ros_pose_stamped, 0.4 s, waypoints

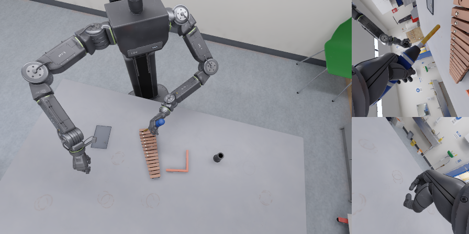R 573 -463 178, -1 0 -100, 97 -26 -1, 4, tips 14 27 91, 15 51 92, 5 37 63, -8 34 55, -18 33 50. L 533 -94 173, 92 -26 -28, 19 95 -25, 0, tips 20 -49 101, 17 -58 103, 3 -37 105, -10 -42 100, -24 -44 90. Base. Camera 851 -162 1137, -35 19 -92, 38 92 5
right_pose: {position: {x: 0.5734, y: -0.4628, z: 0.1783}, orientation: {x: -0.793, y: -0.610, z: 0.002, w: 0.002}}
right_gripper: {position: 0.0037}
right_thumb: {thumb_x: 0.0142, thumb_y: 0.0273, thumb_z: 0.0908}
right_index: {index_x: 0.0154, index_y: 0.0506, index_z: 0.0916}
right_middle: {middle_x: 0.0047, middle_y: 0.0366, middle_z: 0.0628}
right_ring: {ring_x: -0.0082, ring_y: 0.0341, ring_z: 0.0553}
right_little: {little_x: -0.0181, little_y: 0.0330, little_z: 0.0500}
left_pose: {position: {x: 0.5330, y: -0.0939, z: 0.1732}, orientation: {x: 0.002, y: 0.801, z: -0.158, w: 0.577}}
left_gripper: {position: 0.0000}
left_thumb: {thumb_x: 0.0196, thumb_y: -0.0490, thumb_z: 0.1015}
left_index: {index_x: 0.0174, index_y: -0.0575, index_z: 0.1031}
left_middle: {middle_x: 0.0030, middle_y: -0.0374, middle_z: 0.1048}
left_ring: {ring_x: -0.0100, ring_y: -0.0424, ring_z: 0.1004}
left_little: {little_x: -0.0239, little_y: -0.0439, little_z: 0.0899}
base: {forward: 0.0000, left: 0.0000, turn_left: 0.000}

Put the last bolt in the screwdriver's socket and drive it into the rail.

right_pose: {position: {x: 0.5731, y: -0.4635, z: 0.1783}, orientation: {x: -0.793, y: -0.610, z: 0.002, w: 0.002}}
right_gripper: {position: 0.0029}
right_middle: {middle_x: 0.0047, middle_y: 0.0366, middle_z: 0.0629}
right_little: {little_x: -0.0178, little_y: 0.0331, little_z: 0.0495}
left_pose: {position: {x: 0.5325, y: -0.0945, z: 0.1739}, orientation: {x: 0.002, y: 0.802, z: -0.158, w: 0.575}}
left_thumb: {thumb_x: 0.0186, thumb_y: -0.0637, thumb_z: 0.0930}
left_index: {index_x: 0.0174, index_y: -0.0493, index_z: 0.1013}
left_middle: {middle_x: 0.0044, middle_y: -0.0322, middle_z: 0.1026}
left_ring: {ring_x: -0.0100, ring_y: -0.0416, ring_z: 0.1003}
left_little: {little_x: -0.0246, little_y: -0.0443, little_z: 0.0903}
base: {forward: 0.0100, left: 0.0277, turn_left: -0.048}
